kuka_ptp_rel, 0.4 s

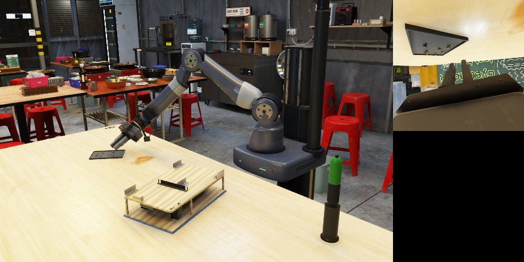R joints 59 63 70 85 48 47, 527 -462 816, 86 -1 -51, -9 98 -17, 17. Torso joints 430. Base. Camera 1184 949 1332, -60 -75 -29, -78 63 -3

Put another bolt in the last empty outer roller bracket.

PTP_REL {A1 2.51, A2 7.67, A3 -9.60, A4 1.86, A5 4.95, A6 8.27}
